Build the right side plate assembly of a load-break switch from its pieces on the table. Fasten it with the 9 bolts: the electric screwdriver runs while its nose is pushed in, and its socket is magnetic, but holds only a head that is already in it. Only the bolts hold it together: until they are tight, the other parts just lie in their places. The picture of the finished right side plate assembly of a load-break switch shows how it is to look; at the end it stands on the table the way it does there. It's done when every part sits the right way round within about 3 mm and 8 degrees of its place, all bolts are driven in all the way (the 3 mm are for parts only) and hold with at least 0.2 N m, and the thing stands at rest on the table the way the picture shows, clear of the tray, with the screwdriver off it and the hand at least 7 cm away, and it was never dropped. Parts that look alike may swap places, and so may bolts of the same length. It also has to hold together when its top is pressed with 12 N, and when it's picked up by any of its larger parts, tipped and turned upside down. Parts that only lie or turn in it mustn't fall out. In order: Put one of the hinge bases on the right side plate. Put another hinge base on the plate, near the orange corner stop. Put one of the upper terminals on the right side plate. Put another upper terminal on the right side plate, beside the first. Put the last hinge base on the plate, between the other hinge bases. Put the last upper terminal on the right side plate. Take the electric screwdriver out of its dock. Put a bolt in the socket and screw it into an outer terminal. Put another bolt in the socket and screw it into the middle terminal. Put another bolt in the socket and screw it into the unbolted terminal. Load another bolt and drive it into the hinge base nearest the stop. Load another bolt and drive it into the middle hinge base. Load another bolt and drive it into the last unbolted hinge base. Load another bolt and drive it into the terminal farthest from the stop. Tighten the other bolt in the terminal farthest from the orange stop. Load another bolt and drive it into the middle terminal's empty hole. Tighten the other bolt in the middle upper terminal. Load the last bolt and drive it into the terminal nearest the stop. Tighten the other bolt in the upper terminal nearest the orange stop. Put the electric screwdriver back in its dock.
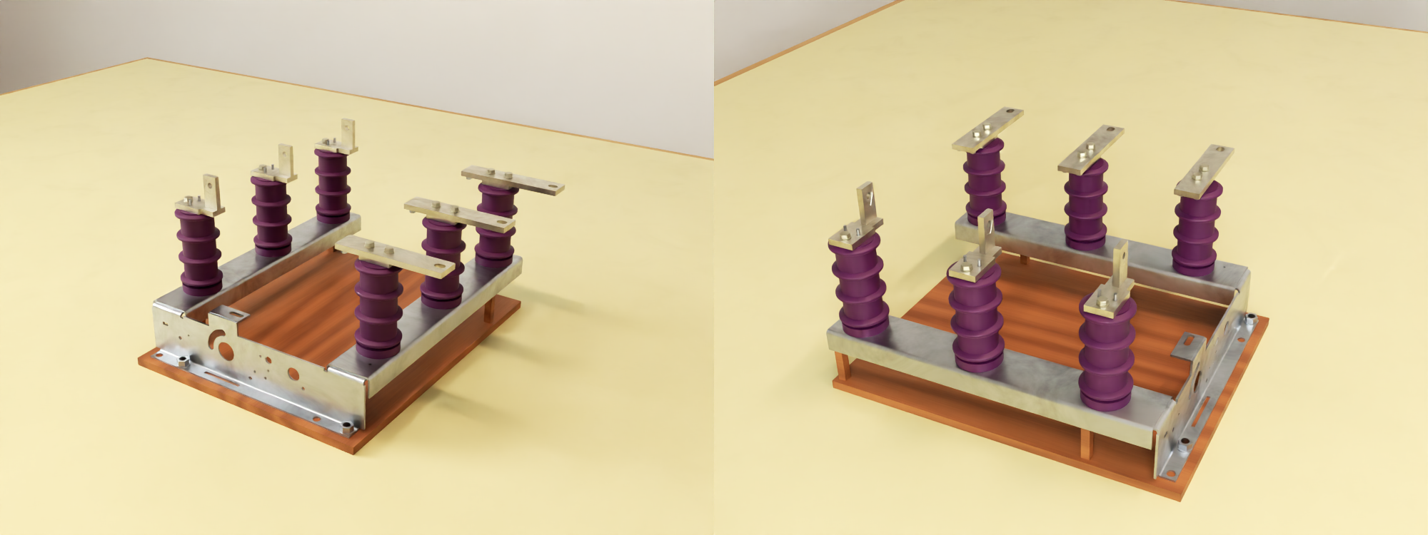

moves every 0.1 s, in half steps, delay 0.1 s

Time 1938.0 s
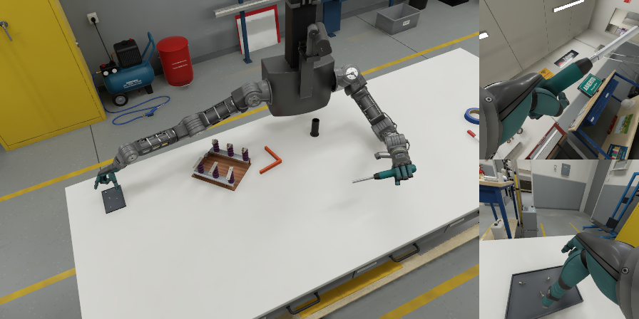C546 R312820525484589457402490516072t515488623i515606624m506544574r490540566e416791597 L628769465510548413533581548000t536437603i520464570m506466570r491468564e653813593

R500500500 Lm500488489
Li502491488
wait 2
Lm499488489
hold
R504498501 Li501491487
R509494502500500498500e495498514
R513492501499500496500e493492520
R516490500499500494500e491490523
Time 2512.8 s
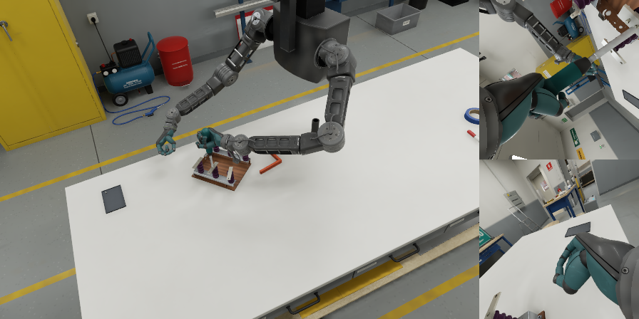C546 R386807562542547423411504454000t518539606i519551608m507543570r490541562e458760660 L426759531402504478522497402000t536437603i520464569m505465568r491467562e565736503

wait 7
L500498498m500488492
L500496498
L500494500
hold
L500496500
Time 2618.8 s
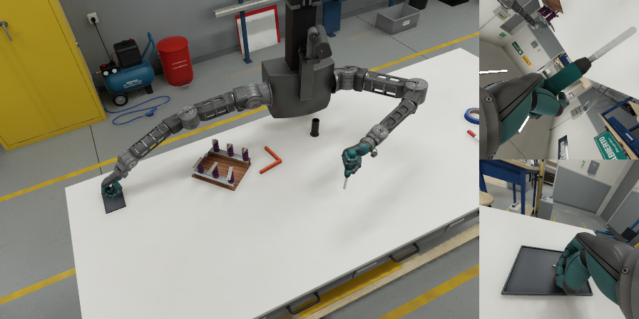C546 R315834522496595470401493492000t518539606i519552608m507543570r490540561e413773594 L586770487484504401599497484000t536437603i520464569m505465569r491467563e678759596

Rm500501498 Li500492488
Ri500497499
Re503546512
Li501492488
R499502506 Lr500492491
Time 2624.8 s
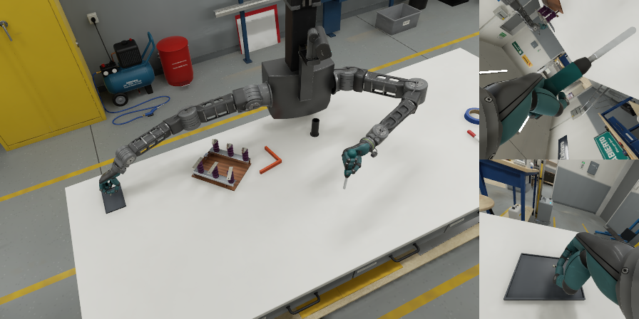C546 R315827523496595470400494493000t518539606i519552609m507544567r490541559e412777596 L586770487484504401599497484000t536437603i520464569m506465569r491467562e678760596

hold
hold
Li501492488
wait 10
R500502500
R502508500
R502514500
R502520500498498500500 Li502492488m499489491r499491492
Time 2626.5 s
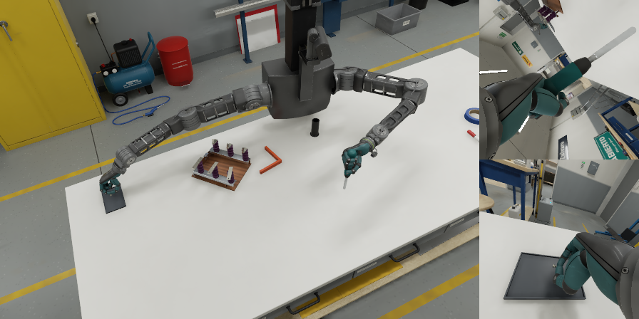C546 R315828523496595470400494493000t518539606i519552609m507544567r490541559e412778597 L586770487484504401599497484000t536437603i520464569m506465569r491467562e678760596

R500524500
R500524502500500502500
R500518500
R500512500500500500500
R500504498
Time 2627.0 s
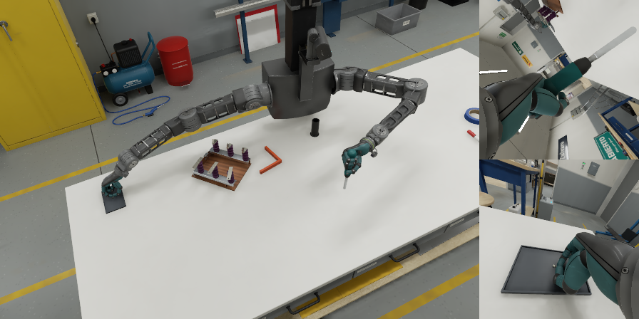C546 R315833523495595470401493492000t518539606i519552609m507544567r490541559e412780597 L586770487484504401599497484000t536437603i520464569m505465569r491467563e678760596

Li501492488
hold
Lm500489490
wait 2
Lr500492491
hold
Lm500489491
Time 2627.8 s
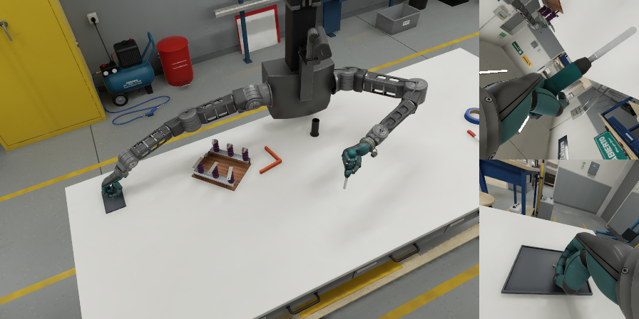C546 R315834523495595470401493492000t518539606i519552609m507544567r490541559e412780596 L586770487484504401599497484000t536437603i520464569m505465568r491467562e678760596

Rt500502499i500498499
Rt500501500i500499500
Rt500498500i500502500
Rt500496500i499504500
hold
Ri500502500 Lr499492491
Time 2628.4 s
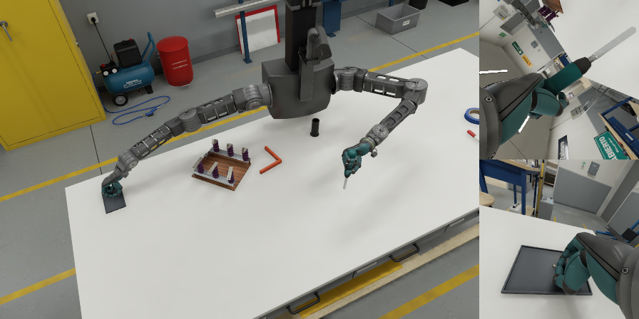C546 R315834523495595470401493492000t518538606i519553609m507544567r490541559e412780596 L586770487484504401599497484000t536437603i520464569m505465568r491467562e678760596

Rt500495502i499506500m500500502r500500501
Rt499494502m500499503r500499504
Rt499494502m500499504r500499505
Rt499495500i500501499m500499504r500499505
Rt499496500
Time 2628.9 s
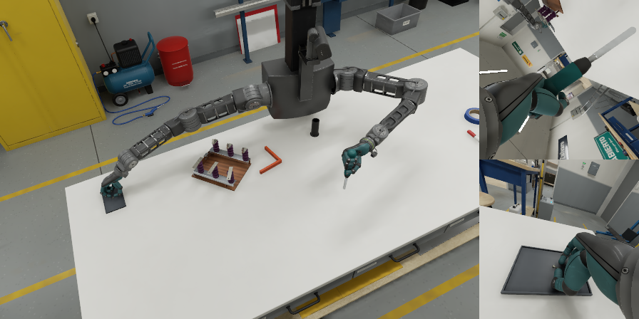C546 R315833523495595470401493492005t518532606i518560609m507543570r490540563e412780596 L586770487484504401599497484000t536437603i520464569m505465568r491468562e678760596

Rm500500502
Rm500500502
Rt499499500
Rm500501502
Rt499500500
hold
Rt499500500
hold
Rt499500501 Lr499491492
R500500500t500501501
R500494502
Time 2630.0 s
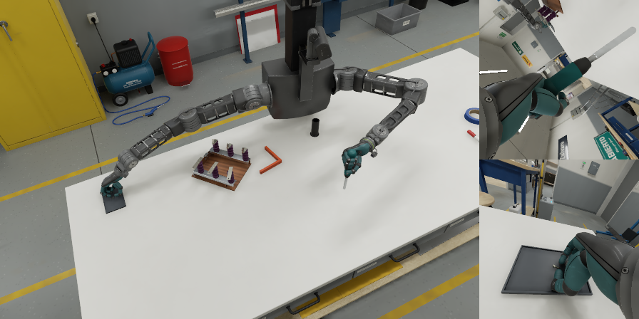C546 R315834523496595470401493492007t517530605i518560608m507544575r490540566e412780596 L586770487484504401599497484000t536437603i520464569m505465568r491467562e678760596

R501488504t500500501
R501478506500500500500t500502501
R502472508t500503500
R503470512
R503474514
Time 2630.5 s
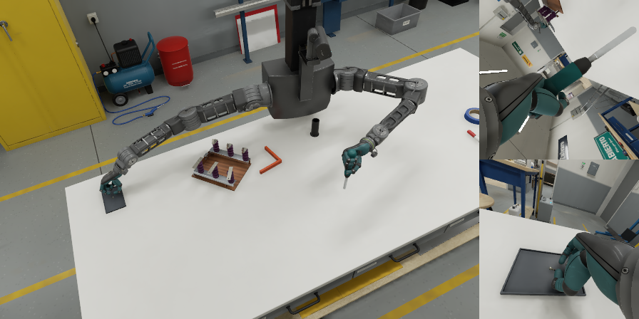C546 R315829524496595470401493492005t517532607i518560608m507544575r490540566e412780599 L586770487484504401599497484000t536437603i520464569m505465569r491467563e678759596

R503480512
R499490506
R500494500
R500498500
hold
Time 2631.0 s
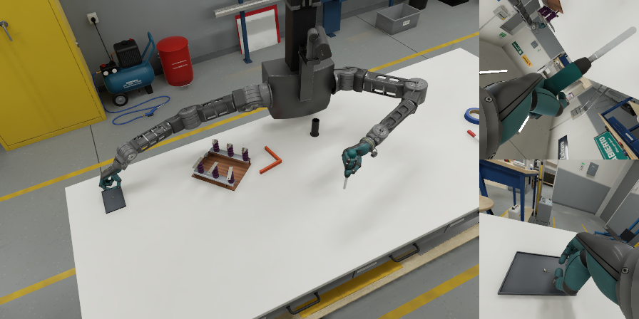C546 R315825527496595470401493492003t517534606i518560608m507544575r490540566e411782603 L586770487484504401599497484000t536437603i520464569m505465569r491467563e678760596

hold
hold
hold
hold
Li501492487r500492491
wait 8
Lr499492491
hold
hold
hold
Lm500488492
hold
hold
hold
hold
Lm500489491
hold
Li501492488r499491492
hold
hold
hold
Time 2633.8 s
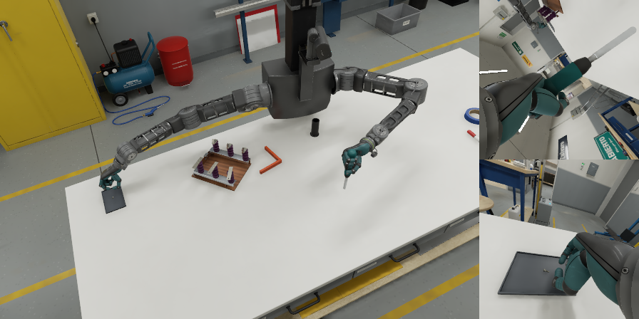C546 R315825527496595470401493492003t517534606i518560608m507544575r490540566e411782603 L586770487484504401599497484000t536437603i520464569m506465569r491467562e678760596

hold
hold
hold
hold
hold
hold
hold
hold
hold
hold
hold
Lr500492491
hold
hold
hold
hold
hold
hold
Lr499492491
hold
hold
hold
hold
hold
hold
hold
hold
Lm499489491
hold
hold
hold
hold
hold
hold
hold
hold
Lm500489491
hold
hold
hold
hold
hold
hold
hold
Lm500489491
Lr499491492
hold
hold
hold
hold
hold
hold
hold
hold
hold
hold
Lr500492491
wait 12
Lr499492491
hold
hold
hold
hold
hold
hold
hold
hold
hold
hold
Lm501489491
hold
Lr499491492
Lm500489491
hold
hold
hold
Lm499489491
hold
hold
hold
hold
hold
hold
hold
hold
hold
R501504496 Lr500492491
R501506494500502500500
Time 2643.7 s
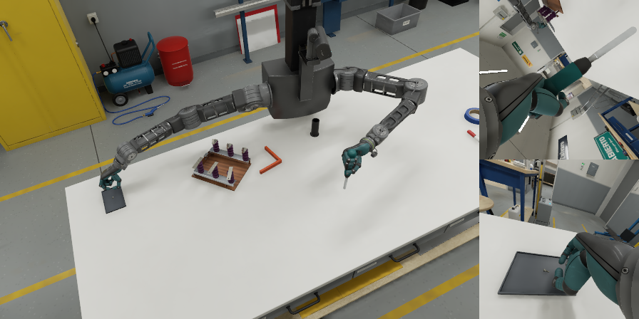C546 R315825527496595470401493492003t517534606i518560608m507544575r490540566e411782603 L586770487484504401599497484000t536437603i520464569m505465569r491467563e678760596

R501512487
R502518481500504498500 Li502492488m500489491
R501524479
R502526481498504500500e502478475
R501524485
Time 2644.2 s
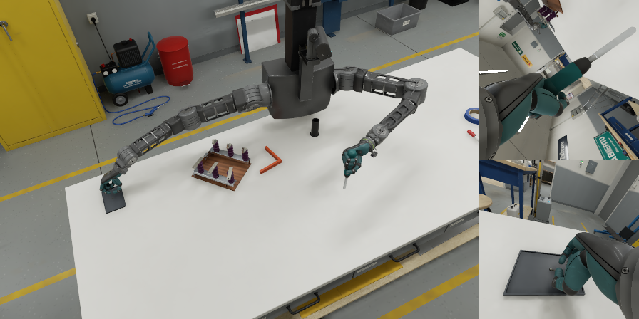C546 R316829523496595470400494494003t517534606i518560608m507544575r490540566e412779598 L586770487484504401599497484000t536437603i520464569m505465569r491467562e678760596

R500518492
R497512497e501492487 Li501492488
R500508498
R498504500
Lr499492491
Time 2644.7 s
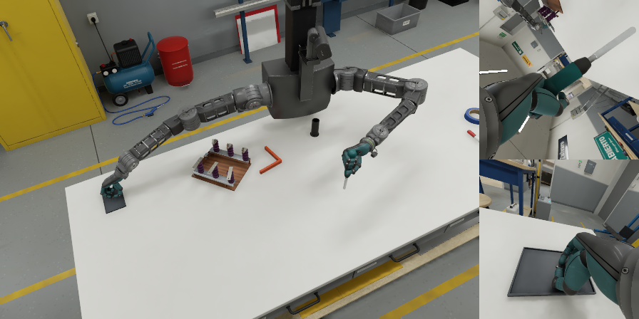C546 R315833521495595470400493496003t517534606i518560608m507544575r490540566e412776595 L586770487484504401599497484000t536437603i520464569m505465569r491467562e678760596

hold
R502502500
hold
Rt500499500
hold
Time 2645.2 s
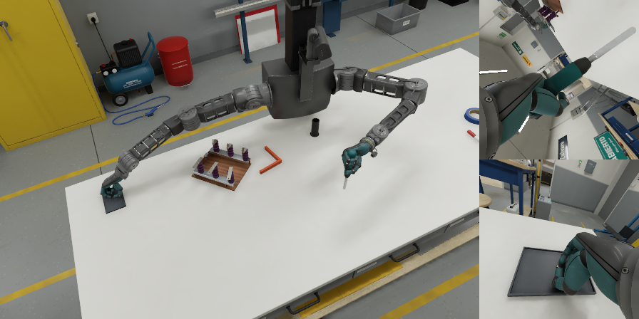C546 R315834521495595470400493495003t517534606i518560608m507544575r490540566e412776595 L586770487484504401599497484000t536437603i520464569m505465569r491468562e678760596

Rt500499501
hold
Rt500499501
Lr499491492
hold
Li501492488
R500504500
Rt500498501
hold
R502502500
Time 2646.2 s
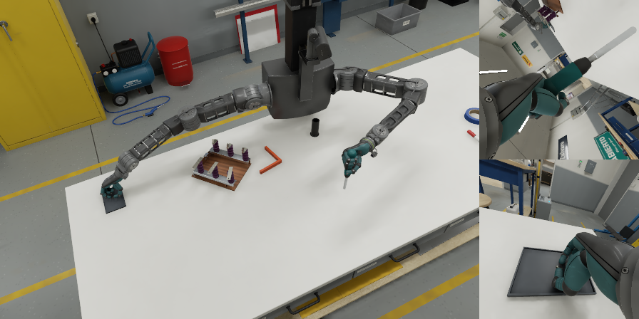C546 R315834521495595470400493495003t518534606i518560608m507544575r490540566e413776594 L586770487484504401599497484000t536437603i520464569m505465569r491467563e678760596

hold
Rt500499501i500499500
R502504500t500504500i501495500
hold
Ri501495500
R500502500i500495500
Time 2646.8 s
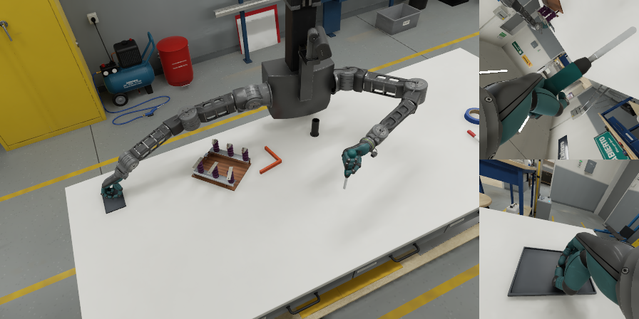C546 R316834521495595470400493495000t518536606i519557608m507544575r490540566e412776594 L586770487484504401599497484000t536437603i520464569m505465569r491467563e678760596

Rt499501501i500495500
Rt499502501 Lr499492491
Rt499503501
Rt500501500
Rt500501499i500497498m499500499
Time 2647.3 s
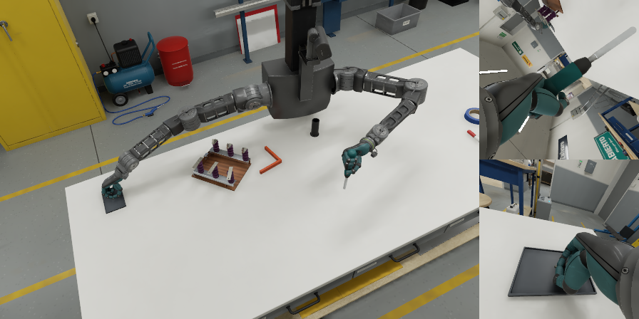C546 R315834521495595470400493495000t518539606i519552608m507544575r490540566e412776594 L586770487484504401599497484000t536437603i520464569m505465569r491467562e678760596

Rt500501498i501496497m500500497r500500497
Rt500502498
Rm500500497r500500497
Rt500503499m500500497r500500497
Rm500500497
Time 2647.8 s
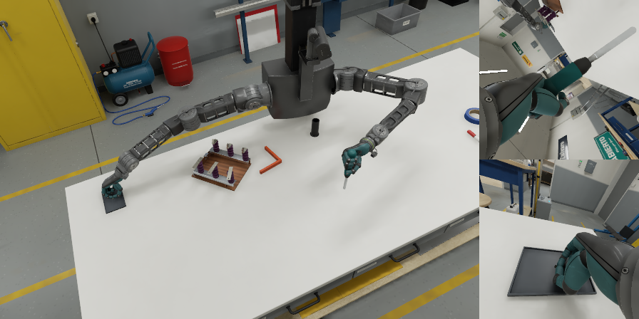C546 R315834521495595470400493495000t518538606i519551608m507544572r490540563e413776594 L586770487484504401599497484000t536437603i520464569m505465569r491467562e678760596

Rm500500497r500501498
Rm500500497 Lr500491491
Rr500501499
Re508554500
hold
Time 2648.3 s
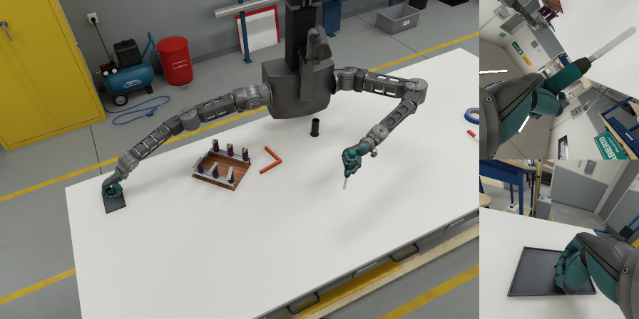C546 R315834521495595470400493495000t518538606i519551608m507544567r490541560e413776594 L586770487484504401599497484000t536437603i520464569m505465569r491467562e678760596

hold
hold
hold
R500502502500502500500
R500500502
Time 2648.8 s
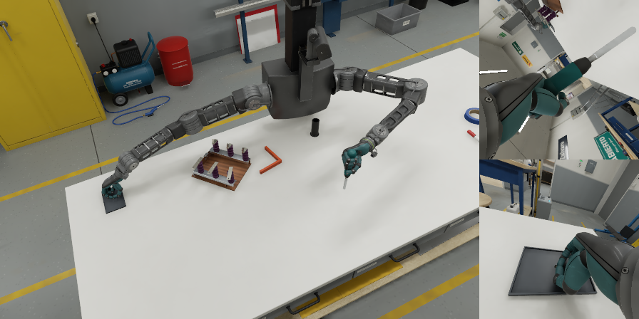C546 R316834521495595470400494495000t518539606i519551608m507544567r490541559e414783594 L586770487484504401599497484000t536437603i520464569m505465569r491467562e678760596

R500496500 Li500492488
R500490500
R500482498
R500478498
R500476498
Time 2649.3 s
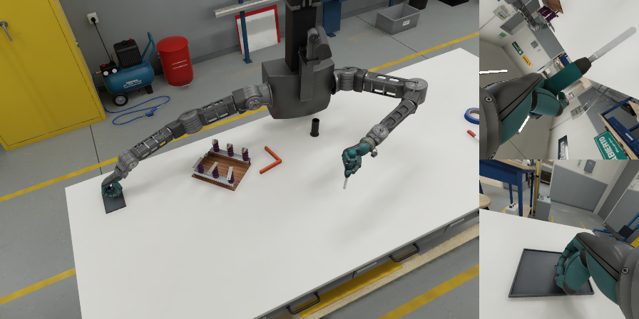C546 R316831521495595470400494496000t518539606i519551608m507544567r490541559e413782595 L586770487484504401599497484000t535437603i519464569m505465569r491467562e678760596

R500480500 Li501492488r499492491
R502484500
R502490500
R500496500
hold
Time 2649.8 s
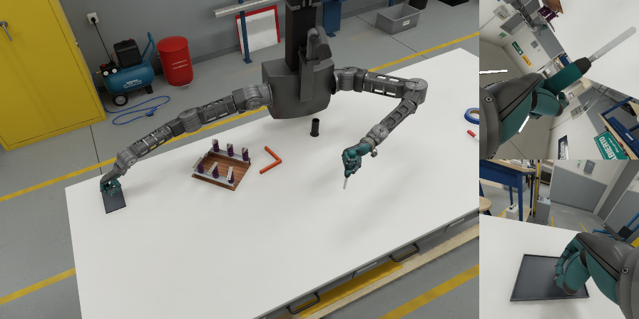C546 R316827521495595470400494496000t518539606i519551608m507544567r490541559e413781596 L586770487484504401599497484000t535437603i519464569m505465569r491467562e678760596

hold
hold
hold
Li502492488
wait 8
Li501492488
hold
hold
Lr499491492
hold
hold
hold
hold
hold
hold
Ri500496499
hold
hold
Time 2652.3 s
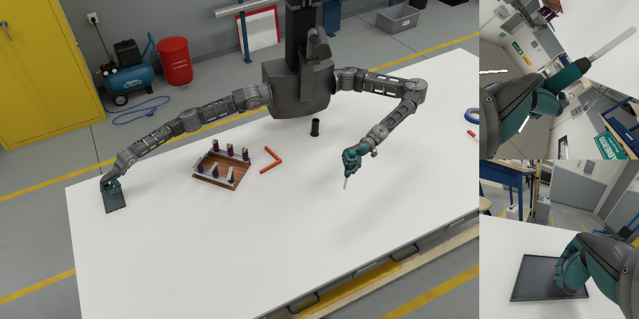C546 R316827521495595470400494496000t518538606i519551608m507544567r490541559e413781596 L586770487484504401599497484000t536437603i520464569m505465569r491467563e678760596

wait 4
Lr500492491
hold
hold
R500498500 L500496500
R500492500e500488500 L500490500
R500482498 L500482500
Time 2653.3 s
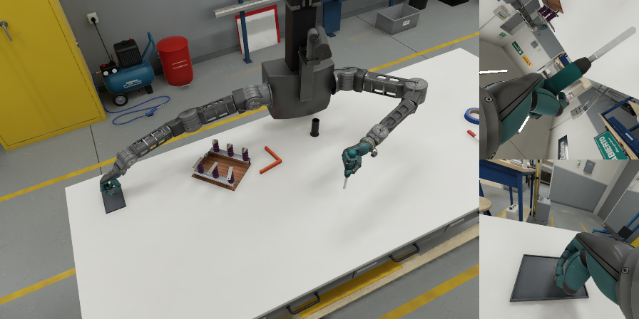C546 R316827521495595470400494496000t518538606i519551608m507544567r490541559e413781596 L586769487484504401599497484000t536437603i520464569m505465569r491467562e678759596

R500472498e500470498 L500472498
R500466500e500462500 L500466498
R500456500e500454500 L500456500i500492487
R502454500e500452500 L500454500
R502446500e500444500 L500444500r499492491
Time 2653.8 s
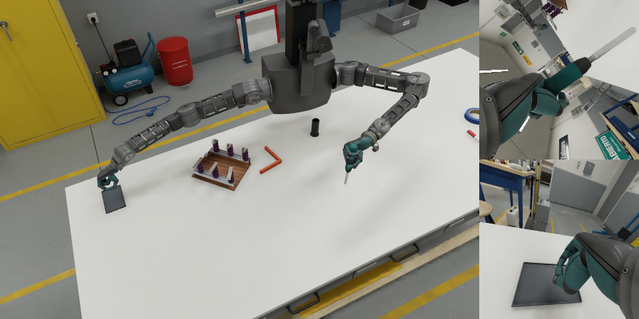C546 R316817521495595470400494496000t518538606i519551608m507544567r490541559e413772596 L586760487484504401599497484000t536437603i520464569m505465569r491467562e678751596

R500438500e501438498 L500438500
R500432498e501432498 L500432500
R500430500e503428497 L498428499i501492488e501428498
R502426500e505426497 L498426499e501426498
R502424500e505424497 L500424500e503422497
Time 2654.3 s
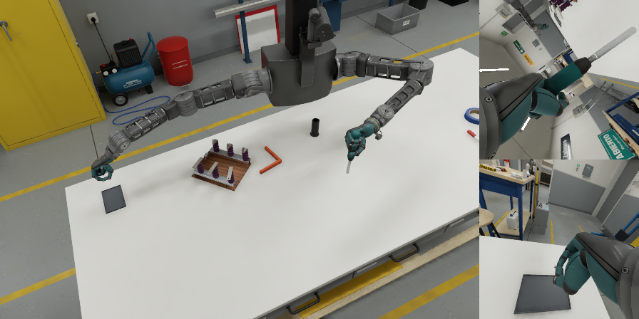C546 R315799521495595470400494496000t518538606i519551608m507544567r490541559e412755596 L586742487484504401599497484000t536437603i519464569m505465569r491467562e677734596

R502424500e507422494 L500422500e505420497
R502426500e509422494 L500426500e507420494
R502422500e509420494 L500426500e508420492
R502424500e509418494 L500428500e510422491
R502432501e509418496 L500430500e512424489
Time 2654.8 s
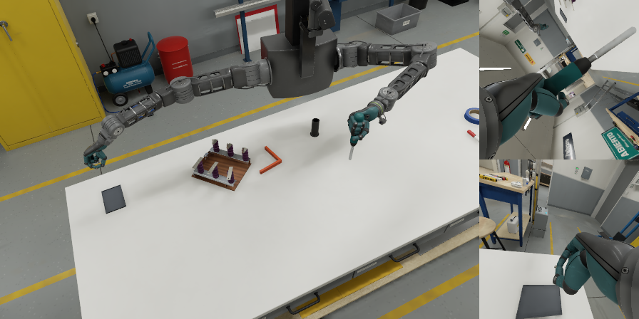C546 R315778521495595470400494496000t518538606i519551608m507544567r490541559e412736596 L586722487484504401599497484000t536437603i519464569m505465569r491467562e676715597

R502438501e510414498 L502436500i502492488e515428486
R502444501e508412498 L502442500e515432486
R502450501e508414500 L500448500r499491492e517438484
R502456501e508418500 L500456500e518444483
R502464501e508424500 L500464500e518452483
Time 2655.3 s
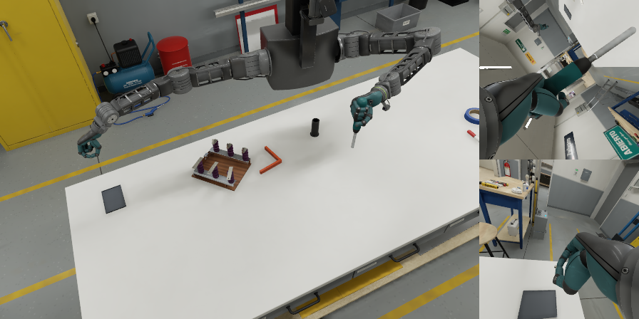C546 R315762521496595470400494497000t518538606i519551608m507544567r490541559e412723596 L586706487484504401599496484000t536437603i520464569m505465569r491467562e675698598

R502474501e508434500 L500472500e518460483
R500482502e508446500 L500480500e517470484
R500490502e510462498 L502488500e515480486
Re509480496 Li501492488e514490488
Re509496496 Le510494489
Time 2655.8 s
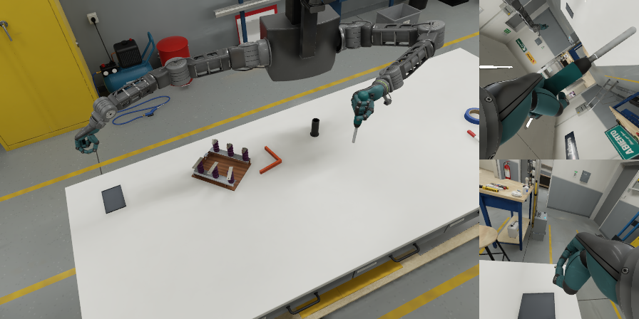C546 R315757521495595470400494497000t518538606i519551608m507544567r490541559e412711596 L586700487484504401599497484000t536437603i520464569m505465569r491467563e676691597

Re509504496 Le508494492
Re509500496 Le508492492
R502498500e509500496 Le508492490
Re509500496 Le508494490
Re509500494 Le508494492
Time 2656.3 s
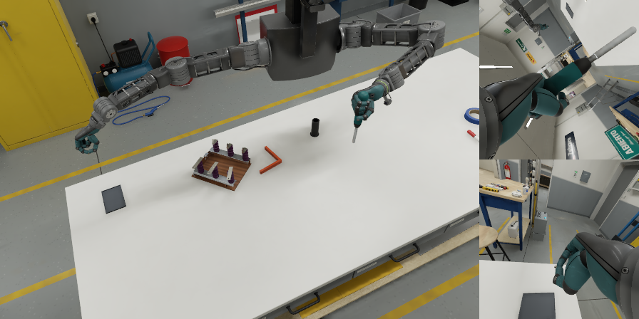C546 R315757521495595470400494497000t518538606i519551608m507544567r490541559e411711596 L586700487484504401599497484000t536437603i520464569m505465569r491467563e677691597

Re509500494 Le508494492
Re509500494 Le508492492
Re509500494 Lr500492491e508492492
Re509500494 Le508492492
Re509500494 Le508494492
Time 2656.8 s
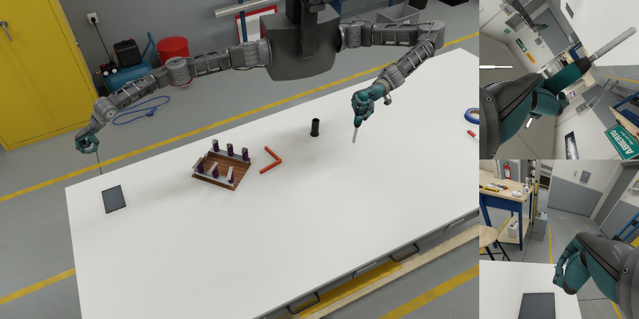C546 R315757521495595470400494497000t518538606i519551608m507544567r490541559e411711596 L586700487484504401599497484000t536437603i520464569m505465569r491467562e677691597

Re509500494 Le508494492
Re509500494 Le508494492
hold
hold
hold
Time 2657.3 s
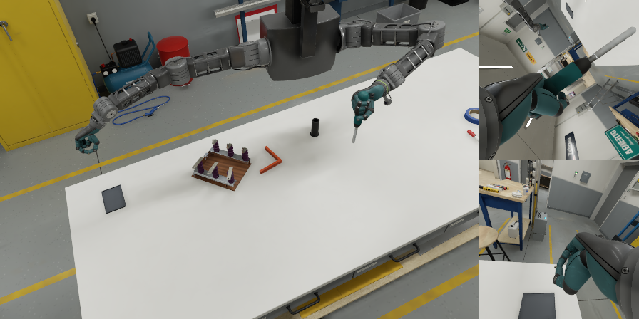C546 R315757521495595470400493496000t518538606i519551608m507544567r490541559e411711597 L586700487484504401599497484000t536437603i520464569m505465569r491467562e677691597

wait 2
R502502501
R507506504
R516512508
R524518513e493530545 Lr499491491
R531526517
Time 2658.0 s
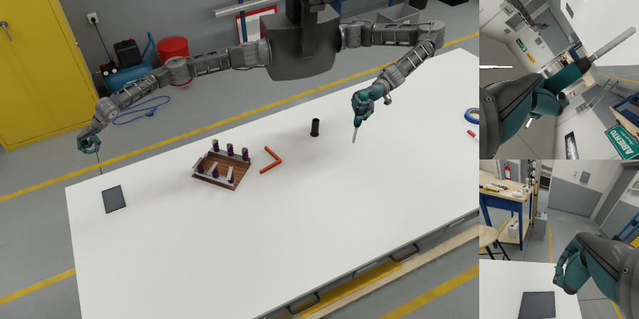C546 R317758522495595469400493497000t518538606i519551608m507544567r490541559e411713601 L586700487484504401599497484000t536437603i520464569m505465569r491467562e677691597

R536528522e499546554
R540530521t501503499 L500496498
R544534518e508550548
R539532523e509554545
R541528523t501503498e512552540
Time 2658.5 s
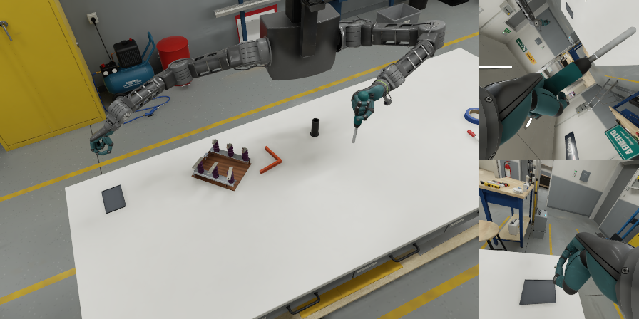C546 R327766527494595470400493497000t518538606i519551608m507544567r490541559e411725615 L586700487484504401599497484000t536437603i520464569m505465569r491467562e677691597

R540528521e515552537 L500498500
R540530521
R540532521
R538532521
R538532521 Li500492488
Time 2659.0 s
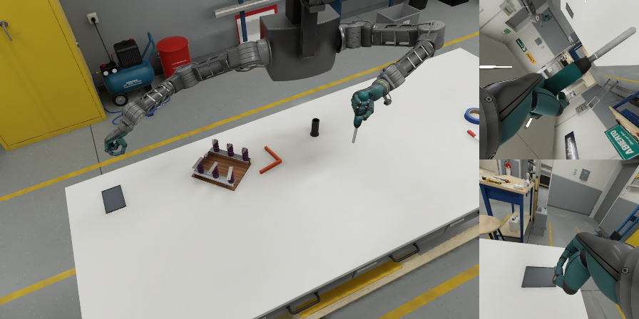C546 R338775533495595470400493497000t518538606i519550608m507544567r490541559e414737626 L586700487484504401599497484000t536437603i520464569m505465569r491467562e676691597

R540532521
R541532523
R541532523e528540528
R540532521
R542532519 Li501492488
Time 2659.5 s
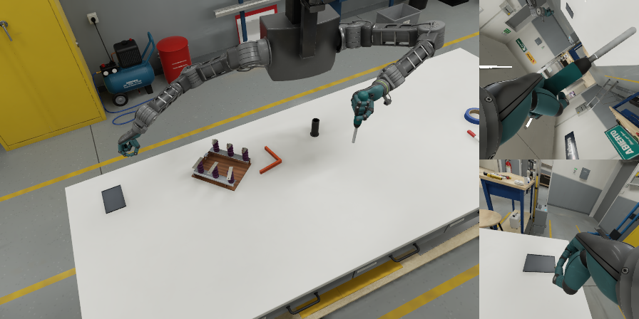C546 R349783540495595470400493496000t518538606i519550608m507544567r490541559e420745636 L585700487484504401599497484000t535437603i519464569m505465569r491467562e676691597

R540530521 Lr499491492
R539530523
R541532523
R540532521
R540530521
